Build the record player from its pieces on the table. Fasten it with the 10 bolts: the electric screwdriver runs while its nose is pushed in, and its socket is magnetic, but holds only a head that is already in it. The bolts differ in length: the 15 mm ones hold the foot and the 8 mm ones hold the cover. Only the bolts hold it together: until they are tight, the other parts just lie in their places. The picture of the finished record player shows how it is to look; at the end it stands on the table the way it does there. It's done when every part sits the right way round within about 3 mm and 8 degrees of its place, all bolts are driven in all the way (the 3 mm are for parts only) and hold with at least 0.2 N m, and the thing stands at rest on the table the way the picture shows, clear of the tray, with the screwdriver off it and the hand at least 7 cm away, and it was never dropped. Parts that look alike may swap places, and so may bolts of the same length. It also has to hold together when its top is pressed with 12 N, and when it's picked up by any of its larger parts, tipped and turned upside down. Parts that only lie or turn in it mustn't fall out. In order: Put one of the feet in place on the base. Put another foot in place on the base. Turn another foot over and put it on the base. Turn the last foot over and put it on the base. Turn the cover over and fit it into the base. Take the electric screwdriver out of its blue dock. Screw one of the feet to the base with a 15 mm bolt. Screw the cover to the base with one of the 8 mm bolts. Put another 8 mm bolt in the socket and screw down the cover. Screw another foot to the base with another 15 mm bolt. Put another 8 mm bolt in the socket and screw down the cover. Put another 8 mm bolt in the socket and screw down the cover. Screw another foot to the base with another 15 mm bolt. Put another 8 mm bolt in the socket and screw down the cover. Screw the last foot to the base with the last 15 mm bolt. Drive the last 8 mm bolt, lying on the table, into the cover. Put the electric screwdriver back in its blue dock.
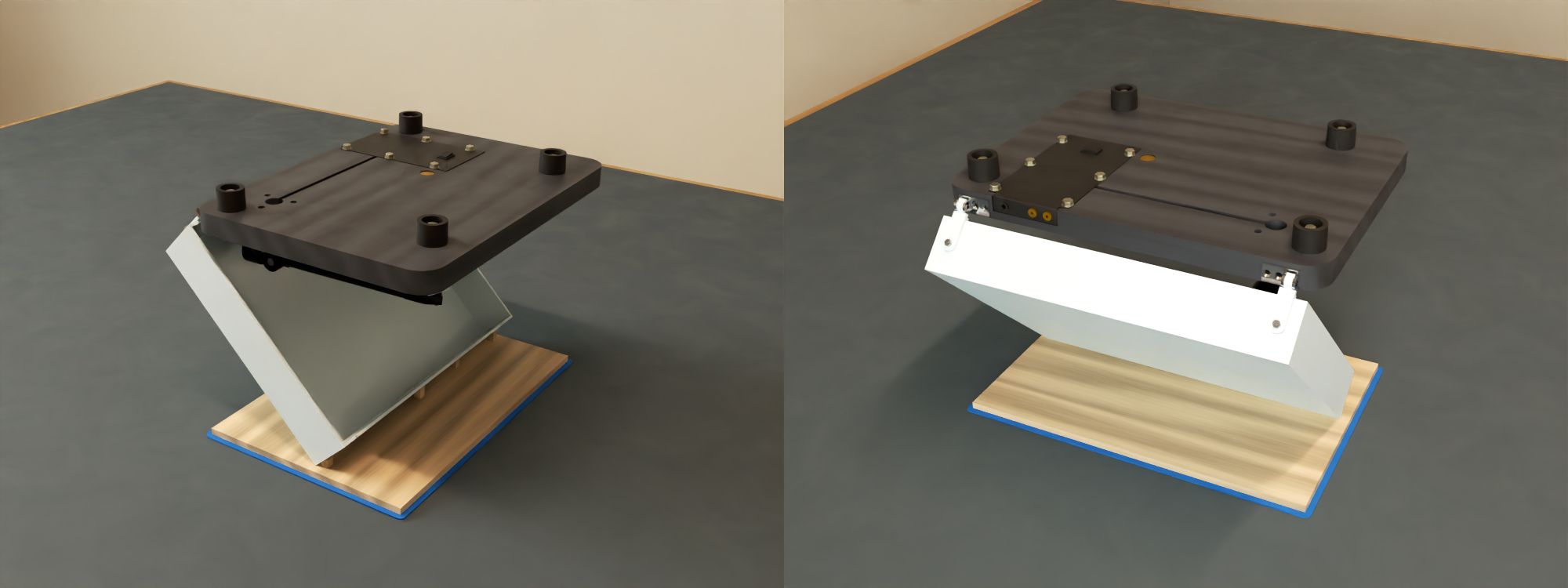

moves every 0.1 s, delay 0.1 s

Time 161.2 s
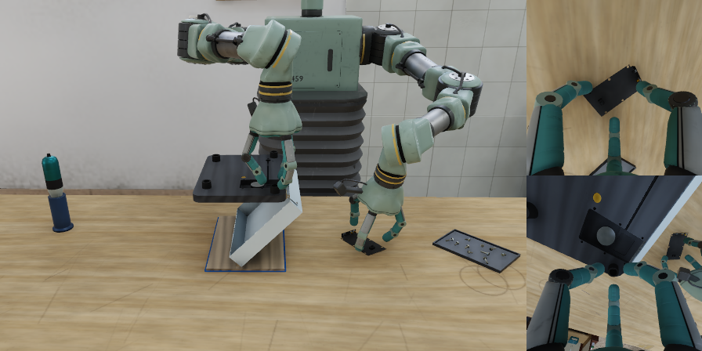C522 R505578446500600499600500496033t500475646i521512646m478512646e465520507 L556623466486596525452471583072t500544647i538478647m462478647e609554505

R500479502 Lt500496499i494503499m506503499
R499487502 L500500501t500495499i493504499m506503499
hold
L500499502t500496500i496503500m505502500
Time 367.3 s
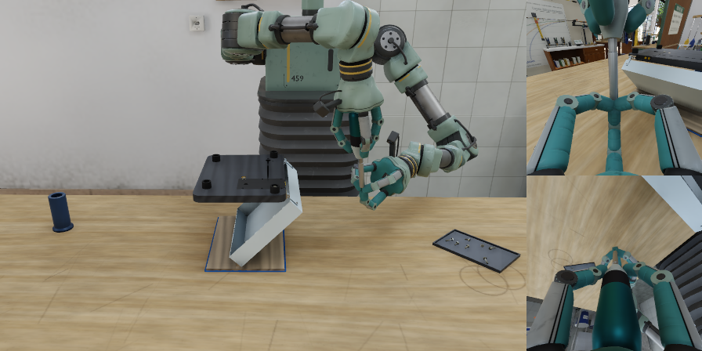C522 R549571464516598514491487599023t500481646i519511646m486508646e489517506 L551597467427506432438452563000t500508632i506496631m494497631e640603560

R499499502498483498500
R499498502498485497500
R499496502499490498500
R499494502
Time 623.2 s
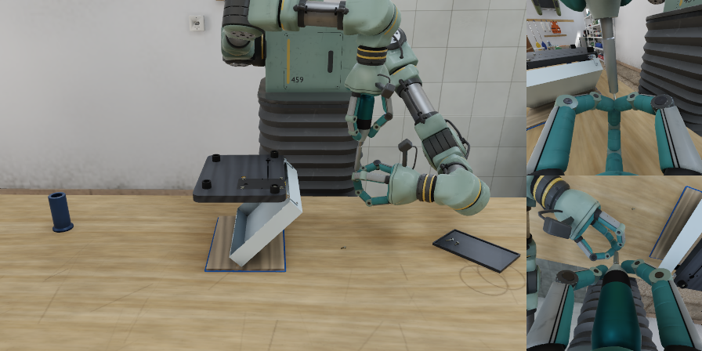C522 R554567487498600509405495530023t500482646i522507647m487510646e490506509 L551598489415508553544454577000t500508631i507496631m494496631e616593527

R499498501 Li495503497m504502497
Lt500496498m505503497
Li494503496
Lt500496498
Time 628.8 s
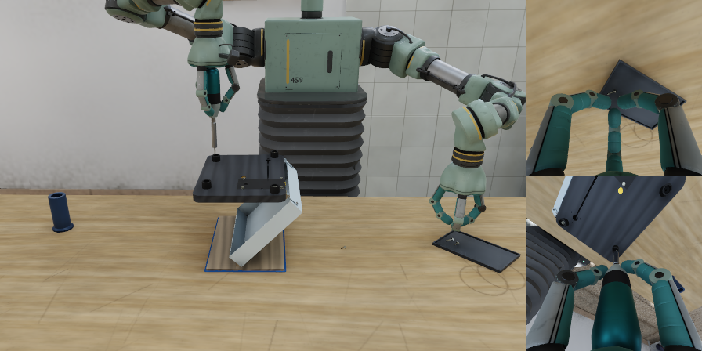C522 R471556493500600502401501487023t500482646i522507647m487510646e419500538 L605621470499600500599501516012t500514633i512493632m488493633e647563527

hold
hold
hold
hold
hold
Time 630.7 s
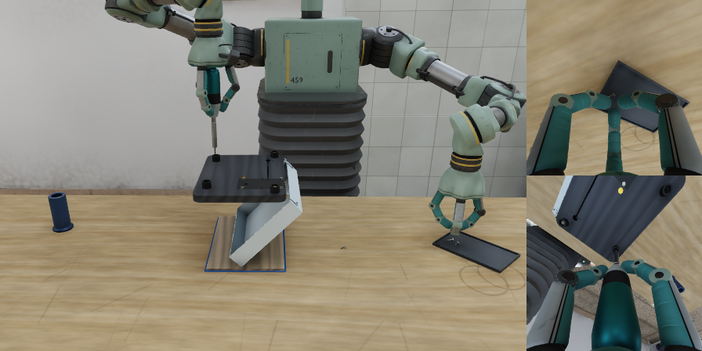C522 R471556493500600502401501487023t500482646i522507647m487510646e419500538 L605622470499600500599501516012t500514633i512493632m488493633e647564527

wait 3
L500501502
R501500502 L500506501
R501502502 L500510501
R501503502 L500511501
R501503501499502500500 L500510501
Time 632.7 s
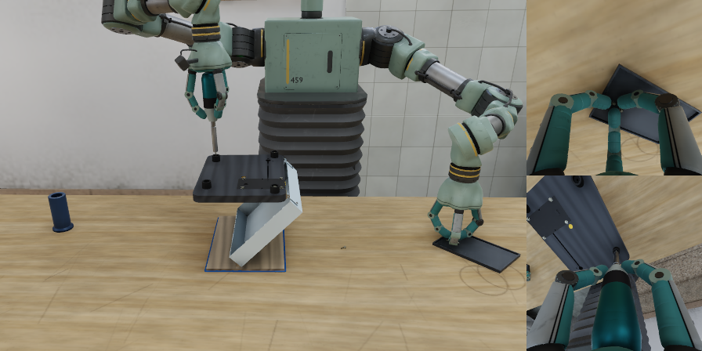C522 R472558493505600497454505589023t500482646i522507647m487510646e415507539 L605628470499600500599501516012t500514633i512493632m488493633e646567527

R501498500500448502500
R502498500501443502500
R502498501500442502500
R501498502500443502500
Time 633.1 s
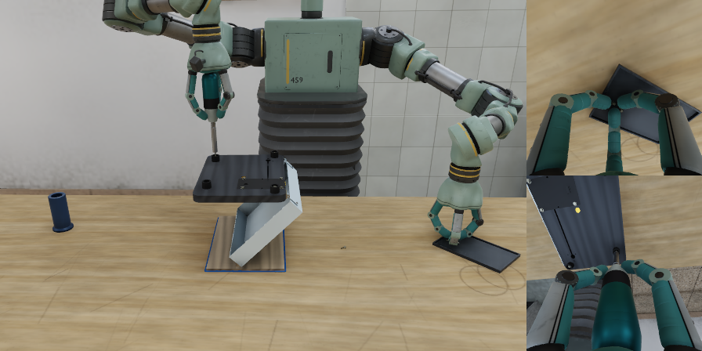C522 R472558493503600500413503550023t500482646i522507647m487510646e417504538 L605628470499600500599501516012t500514633i512493632m488493633e646567527

R501498502500447502500
R500498502500458501500
R500498501500474501500
Rt499525485
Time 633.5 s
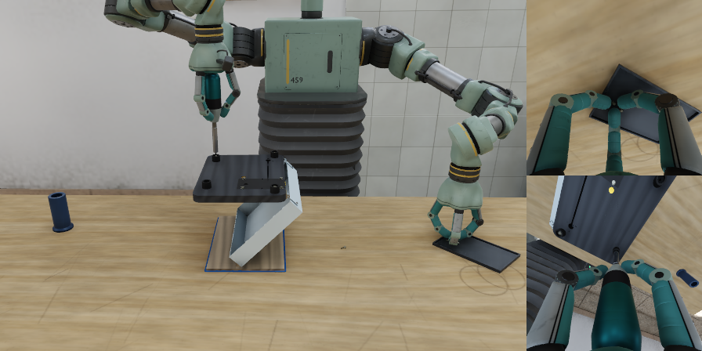C522 R472559493501600502400501493023t500482646i522507647m487510646e418502538 L605628470499600500599501516012t500514633i512493632m488493633e646567527

R500498501t499525485
Rt499525485
Rt499525485
Rt499525485
Rt499525485
Rt499525485
Rt499525485 Lt500499500i499501500m501501500
R500500502t499525485m530482474 Lt500498498i497502498m503502498
R500502503t499525485 Lt500496497i495503496m506503496
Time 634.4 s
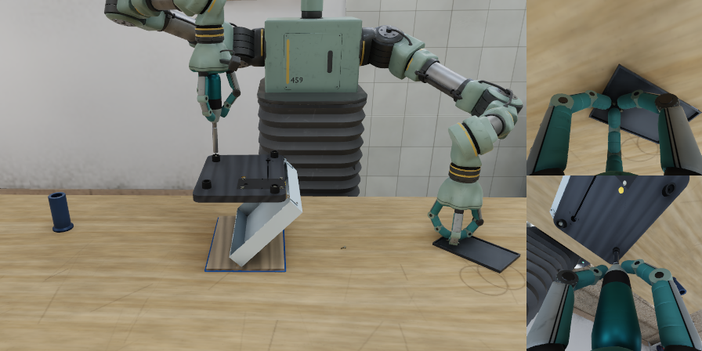C522 R472559493500600502401501487023t500482646i522507647m487510646e418502538 L605628470499600500599501516011t500513633i511493632m488494633e646567528

R500503503t499525485 Lt500495497i494504496m507504495
R500502502t499525485 Li496502498m504502498
Rt499525485 Li497502499m503502499
Rt499525485 Lm503501499
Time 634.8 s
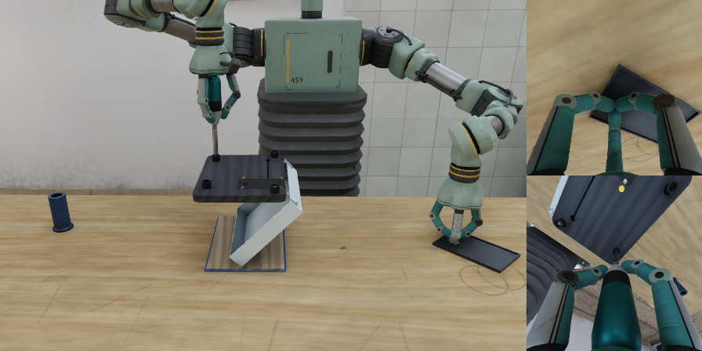C522 R472560493500600502401501487023t500482646i522507647m487511646e418503538 L605628470499600500599501516001t500509630i507496630m493497630e646567528

R501498501t499525485 Lt500498499i496502498m504501498
Rt499525485 Lt500501502i501499502m499498502
R501498502t499525485 Lt500501501i500499501m500499501
R500498503t499525485 Lt500498500i497501499m503501499
Rt499525485 Lt500496498i495503497m506503497
R499498502t499525485 Li494503496m506503496
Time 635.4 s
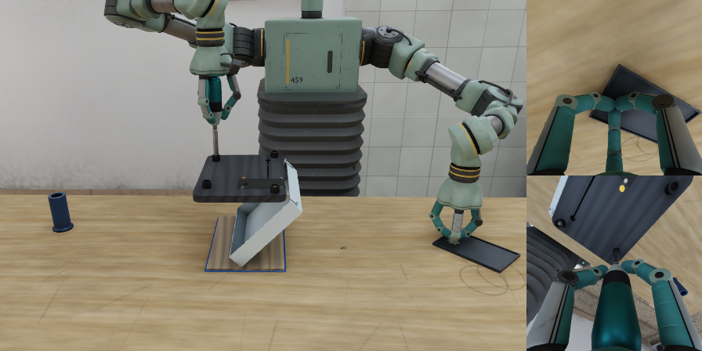C522 R472560494500600502401501487023t500482646i522507647m487511646e418503538 L605628470499600500599501516000t500509631i507496631m493497631e646567527

R498498501t499525485 Lt500496498i494503496m506503496
Rt499525485
R499498500t499525485 L504499503
R501498500t499525485 L509499504i494503496m507503496
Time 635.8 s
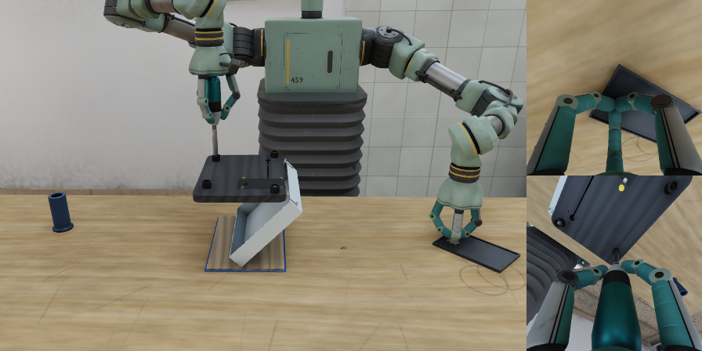C522 R472560494501600502401501487023t500482646i522507647m487510646e417503538 L605628470499600500599501516000t500508631i507496631m493497631e646567528

R501499500t499525485 L513499505
R501499501t499525485 L515499505
R501499502t499525485 L515499506
Rt499525485 L514499506
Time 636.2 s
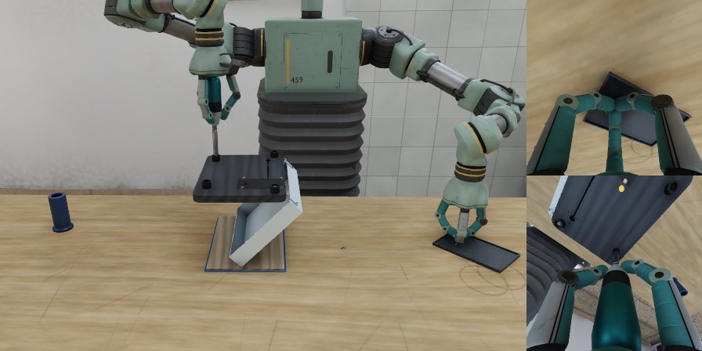C522 R472560493501600502401501487023t500482646i522507647m487510646e418503538 L610628471499600500599501516000t500508631i507497631m493498631e650566530

Rt499525485 L509498504t500497498i495502497m505502497
Rt499525485 Lt500501499i499500499m501499499
Rt499525485m530481474 Lt500503501i503498501m497497501
Rt499525485 Lt500504501i503497501m496497501
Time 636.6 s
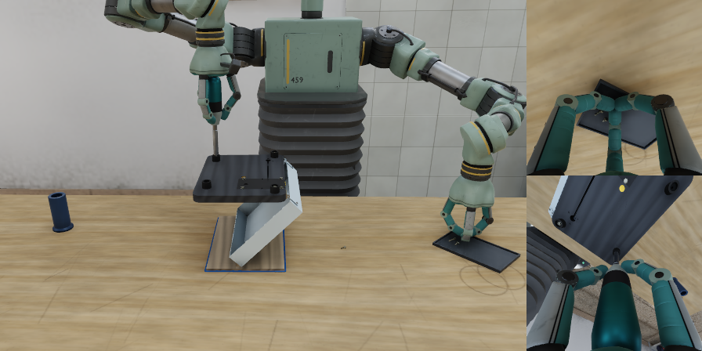C522 R472560494500600502401501487023t500482646i522507647m487511646e418503538 L612628472499600500599501516002t500509632i508496631m493497631e651566532

Rt499525485 Li503498501
Rt499525485 Lt500503501i503498501m497498501
Rt499525485 Lt500502500m498498500
Rt499525485 L500498501t500502500i502499500m498498500
Rt499525485 L500496501t500503500i503498500m497498500
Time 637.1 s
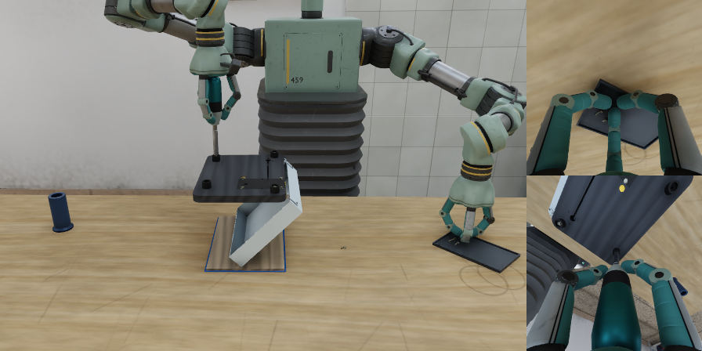C522 R472560494500600502401501487023t500482646i522507647m487510646e418503538 L612628472499600500599501516011t500514633i512493633m489493632e651566532

Rt499525485 L500493501i502499500
Rt499525485 L500490501t500507500i506497500m494497500
Rt499525485i463485475 L499488501t500502500i502499500m498499500
Rt499525485 L499486501t500508500i508496500m492496500
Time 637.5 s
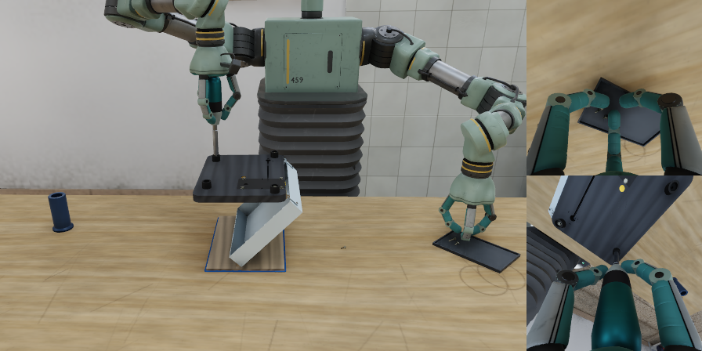C522 R472560494500600502401501487023t500482646i522507647m487510646e418503538 L612625472499600500599501516021t500519633i516491633m484491632e652565531

Rt499525485 L499486502m494497500
Rt499525485 L500489502i505497500
Rt499525485
Rt499525485
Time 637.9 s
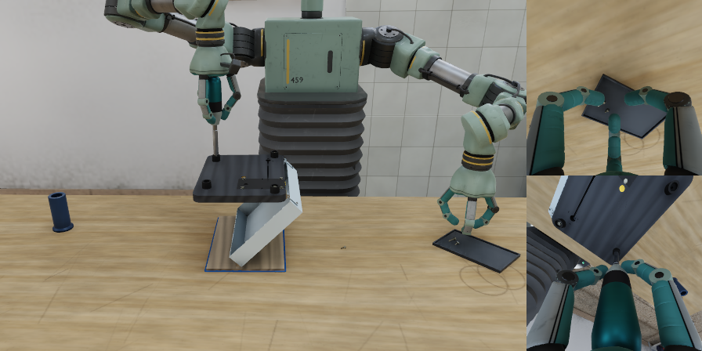C522 R472560494500600502401501487023t500482646i522507647m487510646e418503538 L612622472499600500599501516033t500525633i521488633m479488632e652563531

Rt499525485
Rt499525485
Rt499525485
Rt499525485
Rt499525485
Rt499525485
Rt499525485
Rt499525485
Rt499525485
Rt499525485
Rt499525485
Rt499525485
Rt499525485
Rt499525485
Rt499525485
Rt499525485
Rt499525485
Rt499525485
Rt499525485
Rt499525485
Rt499525485
Rt499525485
Rt499525485
Rt499525485
Rt499525485
Rt499525485
Rt499525485
Rt499525485
Rt499525485
Rt499525485
Rt499525485
Rt499525485
Rt499525485
Rt499525485
Rt499525485
Rt499525485
Rt499525485
Rt499525485
Rt499525485
Rt499525485
R500500501t499525485
R500501501t499525485
R500503501t499525485
R499504502t499525485
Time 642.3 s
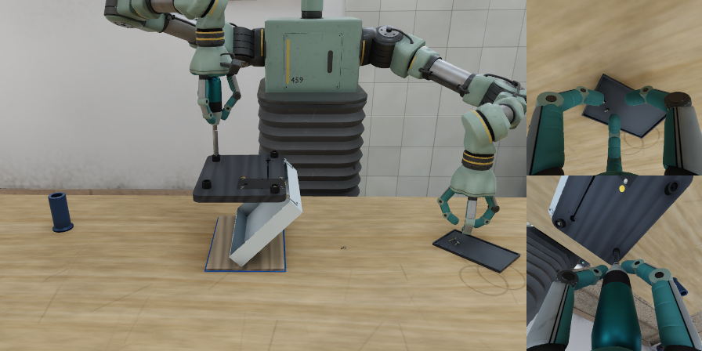C522 R472560494500600501401501487023t500482646i522507647m487510646e418503538 L612622472499600500599501516034t500525633i521488633m478488632e652563531

R499505501t499525485
R499504501t499525485
Rt499525485
R499503501t499525485
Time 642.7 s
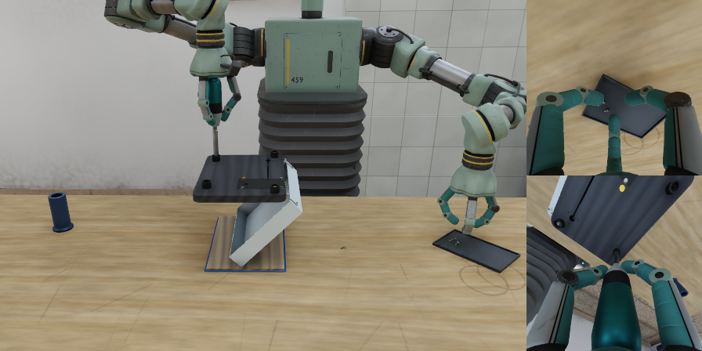C522 R472561494500600501401501487023t500482646i522507647m487510646e417504537 L612622472499600500599501516034t500525633i521488633m478488632e652563531

Rt499525485
Rt499525485
R499503501t499525485
Rt499525485
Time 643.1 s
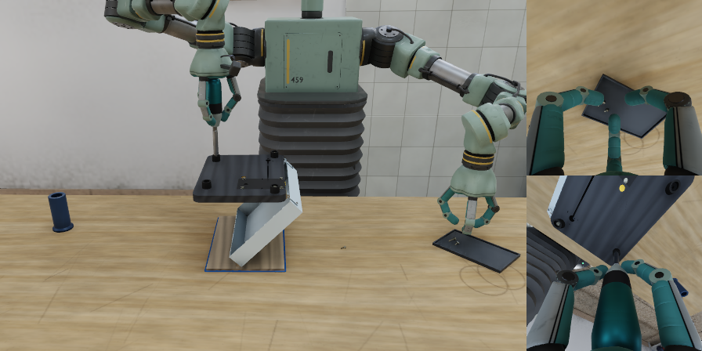C522 R472561494500600501401501487023t500482646i522507647m487510646e417504537 L612622472499600500599501516034t500525633i521488633m478488632e652563531

R500503501t499525485
Rt499525485
R500503501t499525485
R499503501t499525485
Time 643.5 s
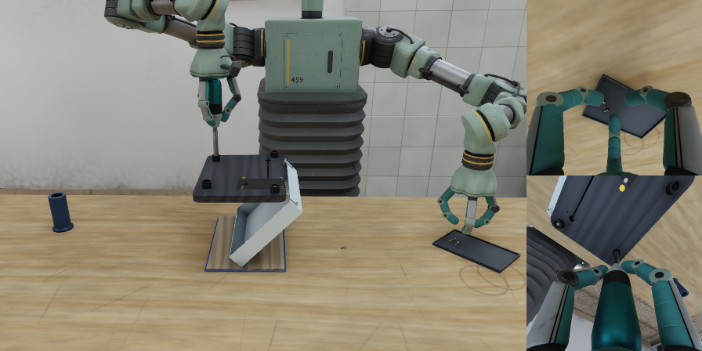C522 R472561494500600501401500488023t500482646i522507647m487511646e418504537 L612622472499600500599501516034t500525633i521488633m478488632e652563531

Rt499525485i464484475
R498503501t499525485
Rt499525485
R499503501t499525485
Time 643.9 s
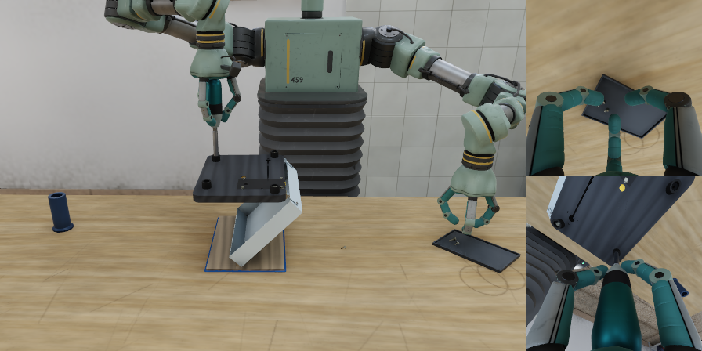C522 R472562494500600501401500487023t500482646i522507647m487510646e417504537 L612622472499600500599501516034t500525633i521488633m478488632e652563531

Rt499525485
Rt499525485
R499503501t499525485
Rt499525485
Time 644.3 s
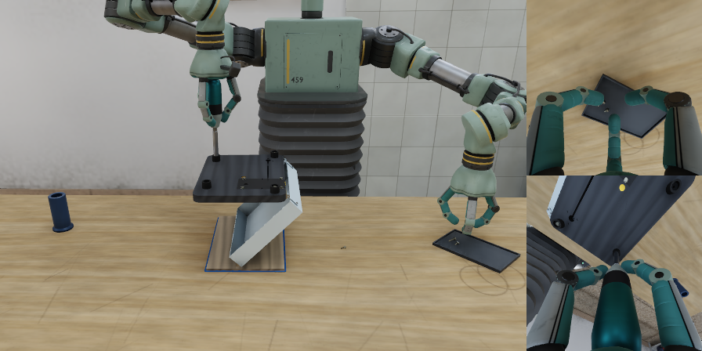C522 R472562494500600501401501487023t500482646i522507647m487511646e417504537 L612622472499600500599501516034t500525633i521488633m478488632e652563531

R500503501t499525485
Rt499525485
R500504501t499525485
Rt499525485
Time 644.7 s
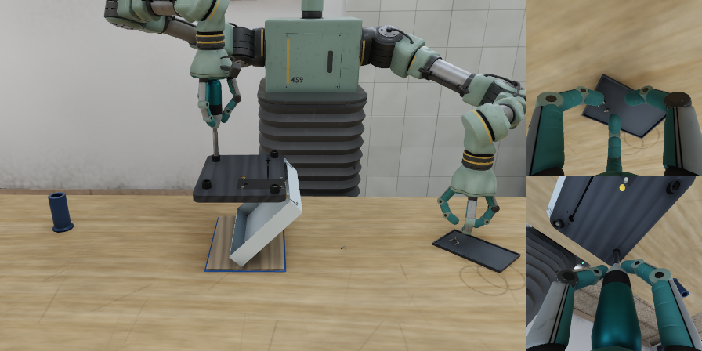C522 R472562494500600501401501488023t500482646i522507647m487511646e417504537 L612622472499600500599501516034t500525633i521488633m478488632e652563531

R499504501t499525485
R499504501t499525485
R499505501t499525485
Rt499525485i463485475
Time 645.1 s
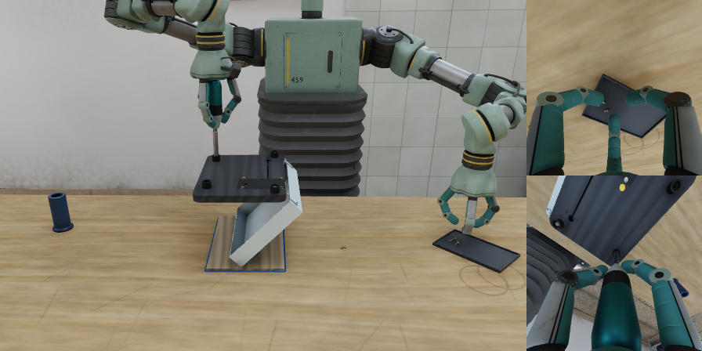C522 R472562494500600501401500487023t500482646i522507647m487511646e417504537 L612622472499600500599501516034t500525633i521488633m478488632e652563531

R499506501t499525485
Rt499525485
R499506501t499525485
R499507501t499525485
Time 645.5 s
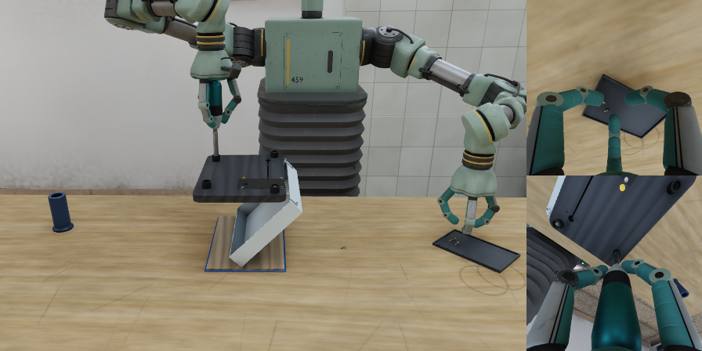C522 R472562494500600501401500487023t500482646i522507647m487511646e417505537 L612622472499600500599501516034t500525633i521488633m478488632e652563531

R499508501t499524485
Rt499524485
Rt499524486
R498509500t500525485i463484474m528480476
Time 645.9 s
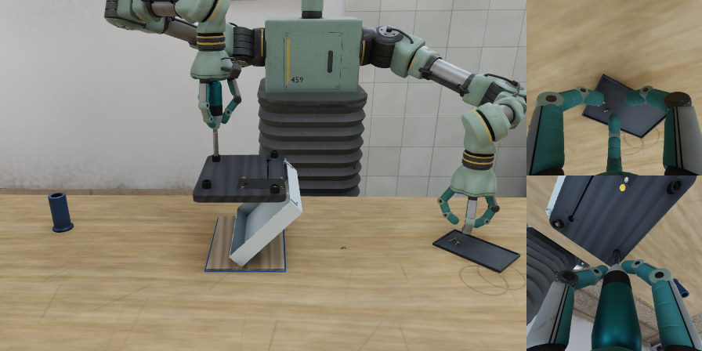C522 R472563494500600501401500487023t500482645i522507647m487511646e417505537 L612622472499600500599501516034t500525633i521488633m478488632e652563531

hold
R498510501
hold
hold
